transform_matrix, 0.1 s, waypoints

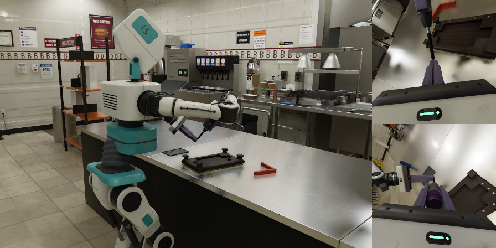R 490 -75 209, 1 71 -71, 45 -63 -63, 33. L 484 35 111, 57 -50 -65, -82 -40 -41, 2. Base. Camera -669 -1424 588, 58 79 -20, 80 -60 0
right matrix: 0.893 0.451 0.007 0.490 0.315 -0.634 0.707 -0.075 0.323 -0.629 -0.708 0.209; gripper: 0.033
left matrix: 0.057 -0.819 0.570 0.484 -0.765 -0.403 -0.503 0.035 0.642 -0.408 -0.650 0.111; gripper: 0.002
base: 0.000 0.000 0.000

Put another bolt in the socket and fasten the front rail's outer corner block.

right matrix: 0.984 0.180 0.002 0.489 0.126 -0.695 0.708 -0.075 0.129 -0.696 -0.706 0.210; gripper: 0.000
left matrix: 0.054 -0.819 0.572 0.484 -0.763 -0.403 -0.505 0.034 0.644 -0.409 -0.647 0.112; gripper: 0.000
